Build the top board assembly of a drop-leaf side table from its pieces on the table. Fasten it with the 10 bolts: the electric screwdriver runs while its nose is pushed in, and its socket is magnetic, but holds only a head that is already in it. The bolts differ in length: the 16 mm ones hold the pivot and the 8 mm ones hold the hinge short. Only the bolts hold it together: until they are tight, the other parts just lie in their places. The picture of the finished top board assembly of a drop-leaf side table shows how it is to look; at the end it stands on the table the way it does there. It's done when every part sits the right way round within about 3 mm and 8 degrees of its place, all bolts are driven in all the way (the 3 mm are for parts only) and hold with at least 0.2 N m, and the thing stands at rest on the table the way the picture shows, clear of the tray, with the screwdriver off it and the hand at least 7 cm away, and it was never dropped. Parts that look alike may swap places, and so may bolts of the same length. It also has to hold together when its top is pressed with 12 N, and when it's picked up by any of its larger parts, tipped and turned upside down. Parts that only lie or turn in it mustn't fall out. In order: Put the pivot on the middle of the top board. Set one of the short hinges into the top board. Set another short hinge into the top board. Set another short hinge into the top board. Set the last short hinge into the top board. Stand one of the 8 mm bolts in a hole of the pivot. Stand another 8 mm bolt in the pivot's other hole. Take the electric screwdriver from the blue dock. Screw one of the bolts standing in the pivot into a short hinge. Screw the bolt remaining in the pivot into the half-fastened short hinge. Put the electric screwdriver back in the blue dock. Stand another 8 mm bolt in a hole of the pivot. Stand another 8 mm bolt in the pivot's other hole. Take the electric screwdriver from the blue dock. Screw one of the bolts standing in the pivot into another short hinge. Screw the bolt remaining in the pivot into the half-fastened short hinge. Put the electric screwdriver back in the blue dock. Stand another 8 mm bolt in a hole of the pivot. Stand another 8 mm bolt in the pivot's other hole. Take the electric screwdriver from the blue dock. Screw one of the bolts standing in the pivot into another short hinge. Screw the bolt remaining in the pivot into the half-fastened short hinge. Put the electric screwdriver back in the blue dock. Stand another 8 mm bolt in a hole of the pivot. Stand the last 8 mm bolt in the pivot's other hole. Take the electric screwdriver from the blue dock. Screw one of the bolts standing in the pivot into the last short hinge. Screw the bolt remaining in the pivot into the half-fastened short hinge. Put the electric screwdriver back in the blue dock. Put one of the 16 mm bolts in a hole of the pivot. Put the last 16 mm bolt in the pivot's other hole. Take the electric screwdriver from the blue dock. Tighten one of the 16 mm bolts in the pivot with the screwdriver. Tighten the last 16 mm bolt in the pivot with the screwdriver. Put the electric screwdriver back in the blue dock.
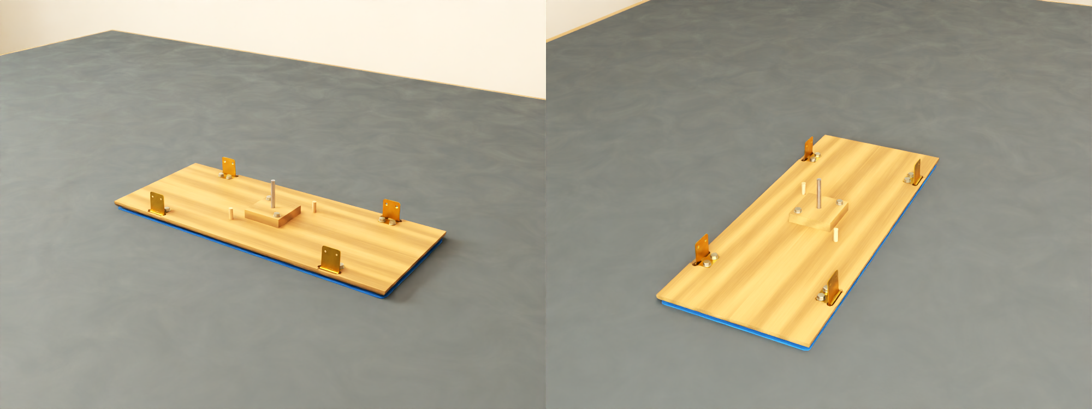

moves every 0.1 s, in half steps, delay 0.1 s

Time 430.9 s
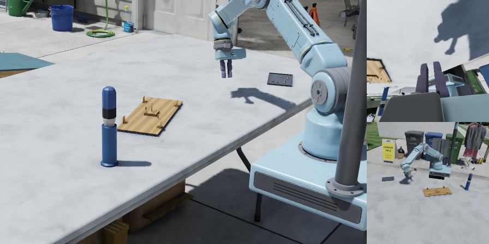C522 R544652739513592464594500534011e568570691

R543500534487450493500
R547500535489450491500
R549500534489448488500
R549504534489450488500
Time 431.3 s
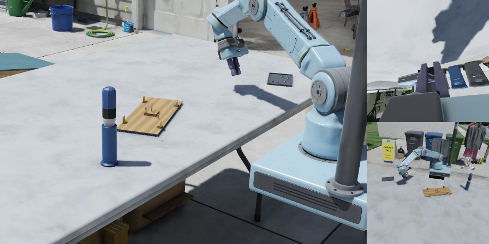C522 R553652747533587464575499566011e567580696

R546504534490452487500
R549502534492450486500
R549502534492450486500
R551502534495452486500
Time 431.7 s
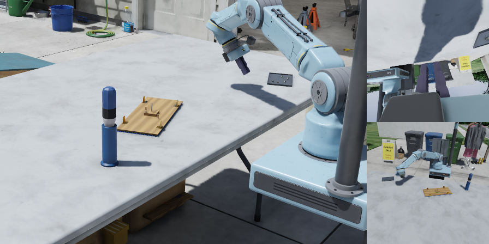C522 R564652755554580474545499589011e565585697

R553500538498450486500
R554496540499450484500
R555498541499452484500
R558500544500452486500
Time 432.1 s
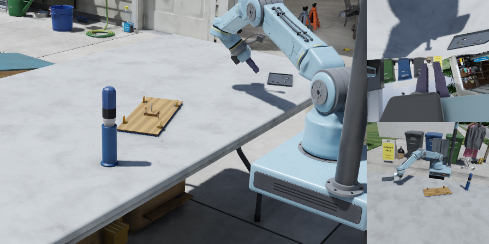C522 R575652763568573494509499600011e566582696

R560502546503454486500e527474499
R562508548503454486500
R555516547505458487500
R548522542505464490500
